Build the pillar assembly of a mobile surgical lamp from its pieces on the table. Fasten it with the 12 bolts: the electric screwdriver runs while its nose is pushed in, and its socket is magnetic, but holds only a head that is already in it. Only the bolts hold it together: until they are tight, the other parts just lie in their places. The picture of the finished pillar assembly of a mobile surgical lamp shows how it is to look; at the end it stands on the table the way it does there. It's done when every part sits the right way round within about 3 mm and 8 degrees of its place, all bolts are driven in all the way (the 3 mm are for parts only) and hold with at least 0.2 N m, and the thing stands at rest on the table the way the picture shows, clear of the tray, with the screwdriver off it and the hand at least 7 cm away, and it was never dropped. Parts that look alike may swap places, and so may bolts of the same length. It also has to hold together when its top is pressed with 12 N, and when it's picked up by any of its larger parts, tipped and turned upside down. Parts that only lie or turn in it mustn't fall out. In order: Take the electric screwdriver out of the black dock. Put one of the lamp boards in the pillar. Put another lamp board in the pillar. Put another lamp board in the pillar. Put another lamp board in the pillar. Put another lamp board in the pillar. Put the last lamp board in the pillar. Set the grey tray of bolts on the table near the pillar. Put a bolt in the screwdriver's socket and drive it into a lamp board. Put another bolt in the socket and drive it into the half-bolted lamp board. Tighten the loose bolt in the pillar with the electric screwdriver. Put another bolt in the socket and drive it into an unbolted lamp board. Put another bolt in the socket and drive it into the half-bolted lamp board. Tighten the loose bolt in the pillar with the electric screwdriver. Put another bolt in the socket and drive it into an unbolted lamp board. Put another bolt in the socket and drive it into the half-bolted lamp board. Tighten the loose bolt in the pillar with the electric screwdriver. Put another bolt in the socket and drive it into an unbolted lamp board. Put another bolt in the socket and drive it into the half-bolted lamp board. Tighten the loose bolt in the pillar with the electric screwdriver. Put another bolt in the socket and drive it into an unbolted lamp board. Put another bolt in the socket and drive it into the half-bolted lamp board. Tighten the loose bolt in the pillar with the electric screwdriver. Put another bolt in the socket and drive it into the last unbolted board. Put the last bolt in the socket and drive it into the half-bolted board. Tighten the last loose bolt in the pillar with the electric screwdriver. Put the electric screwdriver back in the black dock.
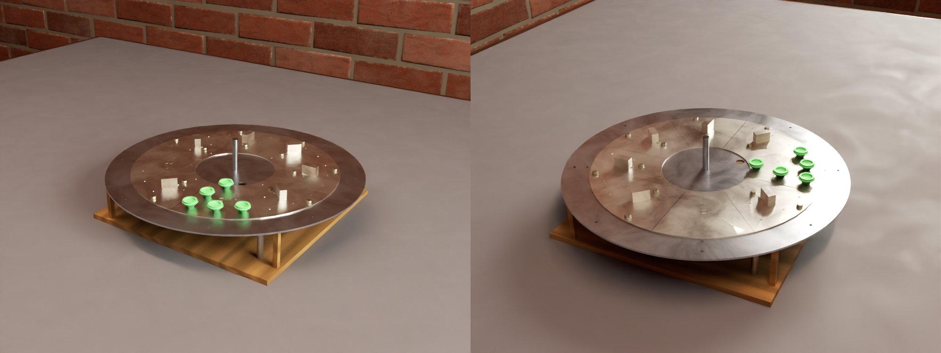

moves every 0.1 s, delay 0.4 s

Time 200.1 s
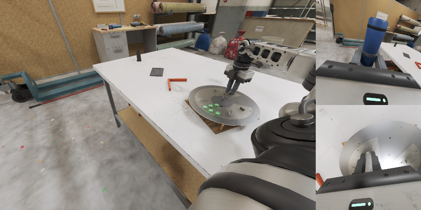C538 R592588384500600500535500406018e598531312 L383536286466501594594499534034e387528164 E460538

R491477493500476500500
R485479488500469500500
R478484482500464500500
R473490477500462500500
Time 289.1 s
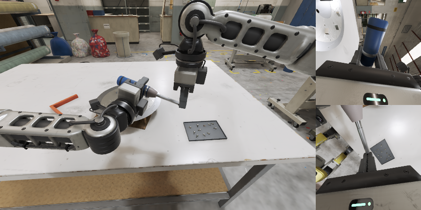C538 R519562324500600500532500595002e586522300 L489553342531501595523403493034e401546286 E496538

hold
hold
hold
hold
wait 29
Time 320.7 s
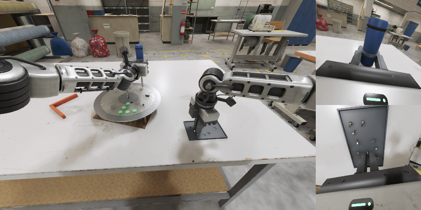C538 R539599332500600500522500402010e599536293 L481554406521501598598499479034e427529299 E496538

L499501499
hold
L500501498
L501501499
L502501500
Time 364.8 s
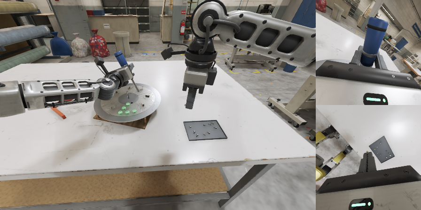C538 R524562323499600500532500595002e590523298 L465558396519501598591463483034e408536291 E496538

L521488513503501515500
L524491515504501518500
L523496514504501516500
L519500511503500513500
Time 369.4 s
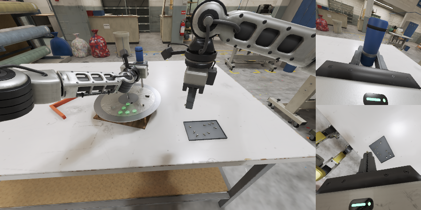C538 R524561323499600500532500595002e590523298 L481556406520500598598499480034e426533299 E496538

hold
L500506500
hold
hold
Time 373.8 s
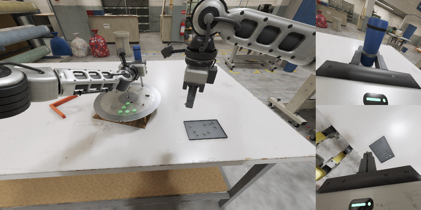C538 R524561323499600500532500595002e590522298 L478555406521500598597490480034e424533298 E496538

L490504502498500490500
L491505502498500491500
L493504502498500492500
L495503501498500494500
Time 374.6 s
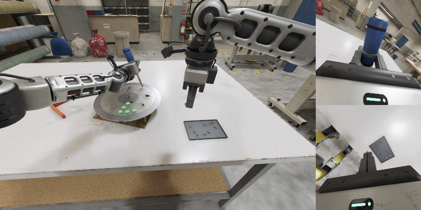C538 R524561323499600500532500595002e590522298 L470557408521500598592465481034e419538297 E496538

L501477497500500498500
L501475493500500496500
L503479484498501493500
L505483474497501489500
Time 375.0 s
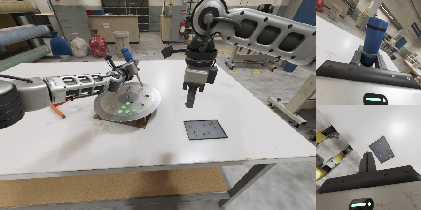C538 R524561323499600500532500595002e590522298 L470556408521501598591463481034e419537296 E496538

L507491465496502485500e477494489
L510498457496502482500
L510503453495502481500
L508505452495502480500
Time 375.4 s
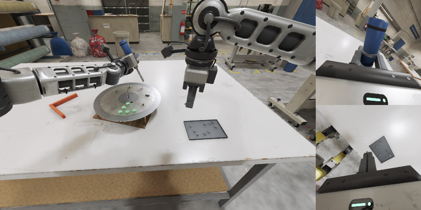C538 R524561323499600500532500595002e590522298 L471547403522501598588455481034e413531294 E496538

L507505452495502479500e479512486
L507504451495502479500
L509501451495502480500
L511501452495502480500
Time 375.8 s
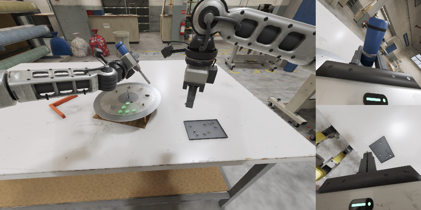C538 R524561323499600500532500595002e590522298 L475547384525502597572433483034e403534288 E496538

L513501454495502480500
L513502458496502482500e496514495
L513502465497502485500
L515502473498501489500
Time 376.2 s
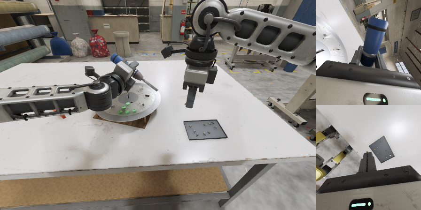C538 R524561323499600500532500595002e590522298 L478548364528502596549414488034e396540283 E496538

L517503482498501494500
L517503490
L513503495500500499500
L509503497
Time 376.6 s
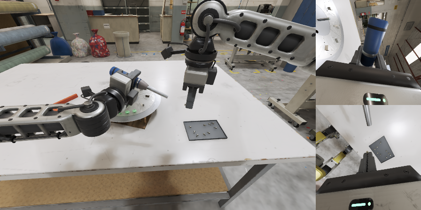C538 R524562323499600500532500595002e590523298 L483550347531501595527404492034e396547283 E496538

L505501499
hold
hold
hold
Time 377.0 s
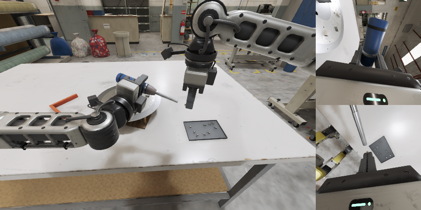C538 R524562323499600500532500595002e590523298 L489552343531501595523403493034e401549286 E496538

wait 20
R499499501
R497499501
R495498502
R494498503
R495497503
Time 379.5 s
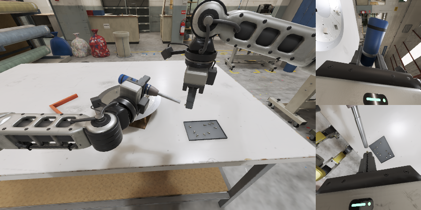C538 R524562323499600500532500595002e590523298 L490552343531501595523403493034e401549286 E496538

R496497502
R496498501
R496499501
R496499502
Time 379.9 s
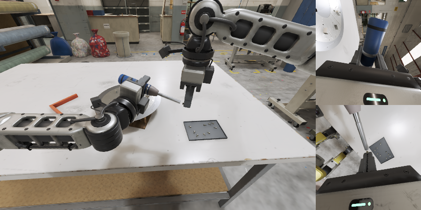C538 R522561324499600500532500595002e588522299 L490552343531501595523403493034e401549286 E496538

R495498502
R495498501
R495498501 L503500498
R495498501
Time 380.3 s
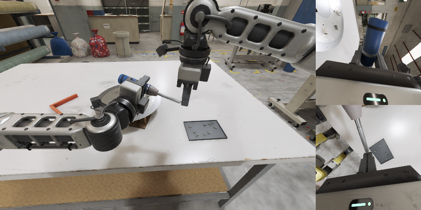C538 R520560325500600500532500595002e586522300 L490552343531501595523403493034e401549286 E496538

R495498502
hold
hold
R498499500
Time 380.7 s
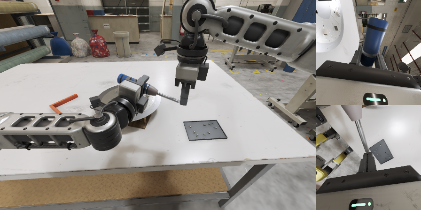C538 R519560325500600500532500595002e585521300 L489551343530501595523403493034e401549286 E496538

R501500499
R502501499
R502500499
hold
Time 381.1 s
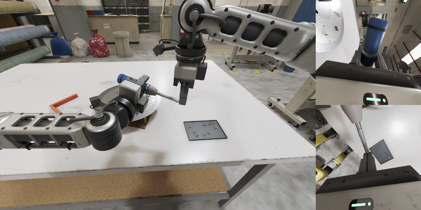C538 R519560325500600500532500595002e584521300 L490551343530501595523403493034e401549286 E496538

R500500500
hold
hold
hold
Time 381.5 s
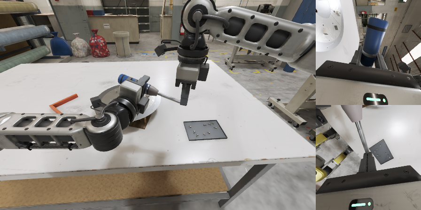C538 R520560325499600500532500595001e586522300 L490552343531501595523403493034e401549286 E496538

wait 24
R500500500
hold
hold
hold
hold
hold
hold
hold
hold
hold
R500500500500500500517
hold
hold
hold
hold
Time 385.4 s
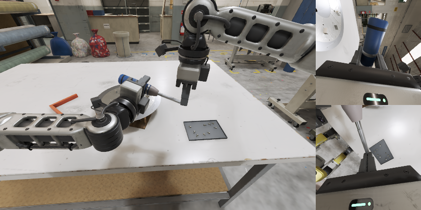C538 R520560325499600500532500595006e586522300 L490552343531501595523403493034e402549286 E496538

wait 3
R502500500500499500500
R505502499500497500500 L498499501500500501500
R508504498500494500491 L496498504501500502500
R511508499500487500500 L495496510502500507500e496488500
R514512500500478500500 L496495517504500513500
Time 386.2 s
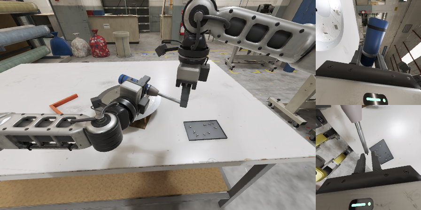C538 R520560325499600500531500595018e586522300 L490552343531501595523403493034e401549286 E496538

R515516501500468500500 L499492525506500519500
R515518502500461500500 L502491531508500524500
R515519504500458500500 L505491535509500528500
R515519505500457500500 L508492536509499530500e517472512
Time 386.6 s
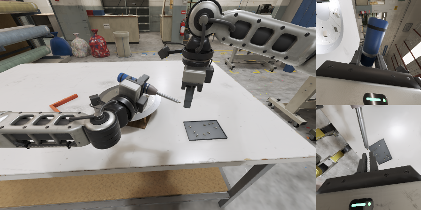C538 R524563324499600500517500598009e590524298 L489551346531501595530405491034e400545286 E496538

R515520505501456500500 L509491536510499531500
R515520504501455500500 L508491536510500531500
R515521504500455499500 L507493536509500531500
R515520504500456499500 L507493536509500531500
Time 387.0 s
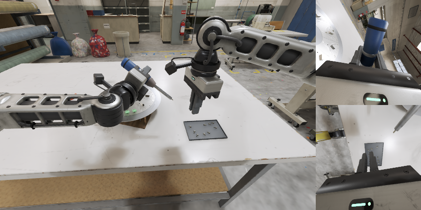C538 R530570326499600499462500592009e595530296 L490548359531501595562424481034e405535290 E496538

R516520504500456500500 L507496533509500528500
R516519504500456500500 L506500529508500524500e525486506
R516519504500456500500e510507492 L505507522506500518500
R515519504500456500500 L503512515504499513500
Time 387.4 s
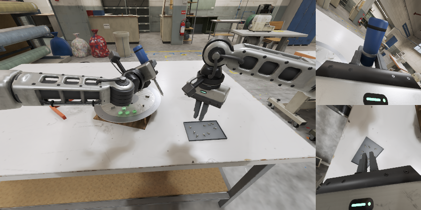C538 R537580328500600499413500550009e600536293 L494545375530501595589463472034e415526294 E496538

R513516503501460500500 L501516507
R511516502500467500500 L500518502500500502500
R508512502500476500500 L499513500
R505507502500484500500 L499506500
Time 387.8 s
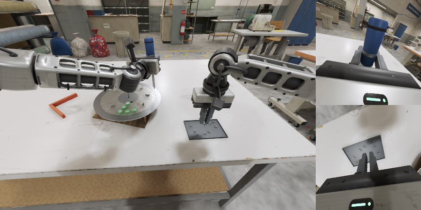C538 R543586329500600499401500488009e604537289 L496544386530500595595496470034e423521296 E496538

R503503500500492500500
R501501500
hold
hold
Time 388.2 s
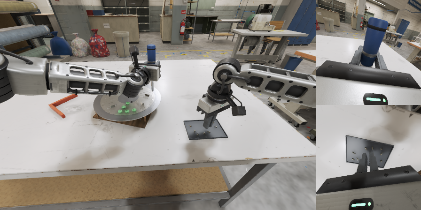C538 R547592330500600500415500447009e606539288 L496551387530501595595500470034e424525297 E496538

hold
hold
hold
hold
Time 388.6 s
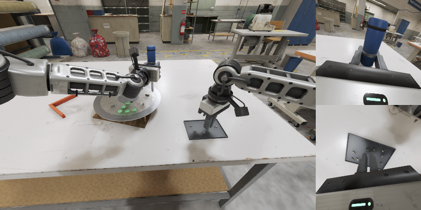C538 R548593330500600499418500443009e606539288 L496551388530501595595499470034e424525297 E496538

hold
hold
hold
hold
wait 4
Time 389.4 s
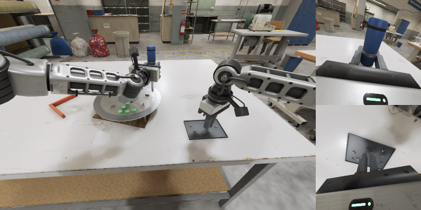C538 R548593330500600499418500443009e606539288 L496551388530501595595499470034e424525297 E496538

hold
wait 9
R500501499501499500500 L500500500
R501503499501497500500
R501507499500495500500 L500501500
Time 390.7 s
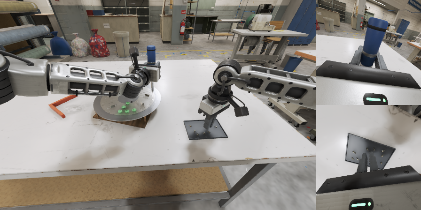C538 R548593330500600499418500443009e606539288 L496551388530501595595499470034e424525297 E496538

R500509500500495500500 L500502500
R499509500500495500500 L500502500
R500509499500495500500 L500502500
R500508499
R500505500500499500500 L500500499
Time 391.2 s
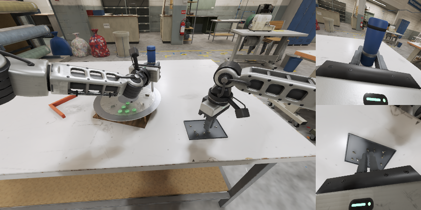C538 R548595330500600500421500439009e606540287 L496552388530501595595499470034e424525297 E496538

L500500498
L500500498
hold
L501500500
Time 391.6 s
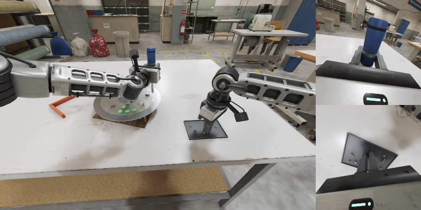C538 R548598330500600500424500435009e606541287 L496553388530501596596499470034e424526298 E496538

hold
L501500501
L499500502
hold
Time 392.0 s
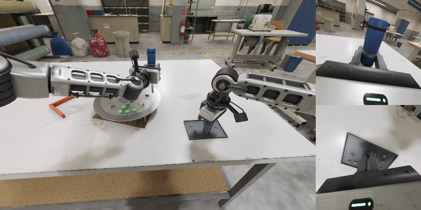C538 R548598330500600500424500435009e606541287 L496553387530501595595499470034e424526298 E496538

L499500501
L500501501
L500501500
hold
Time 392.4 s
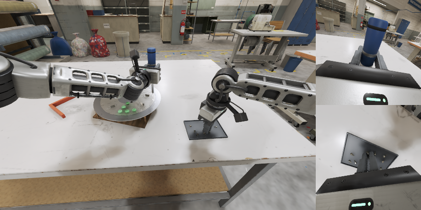C538 R548598330500600500424500435009e606541287 L496553388530501596596499470034e424526298 E496538

L499500499
L499500498
L500500498
L501501499500500501500
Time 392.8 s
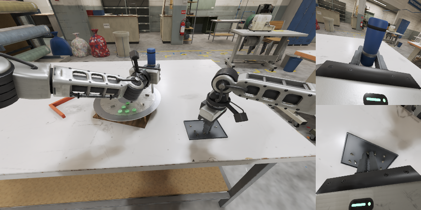C538 R548598330500600500424500435009e606541287 L496554388530501595595499470034e424527298 E496538

L502501500
L501501501
L500501501
hold
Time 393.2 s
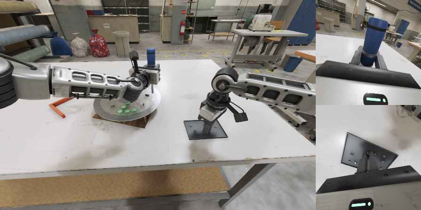C538 R548598330500600500424500435009e606541287 L496554387530500596596499470034e424527298 E496538

L499500500
hold
hold
hold
